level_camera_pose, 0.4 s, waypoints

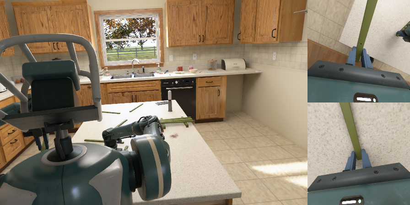R -254 649 1031, 0 100 0, 99 0 -14, 18. L -496 397 833, -5 98 16, 95 0 32, 17. Base. Camera 662, -1 26 97, 100 5 0
R436662508500600500599500486018 L376599458495598516595500532017 B500500500

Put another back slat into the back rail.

R436661508500600500599500487000 L376600458495599516594500533000
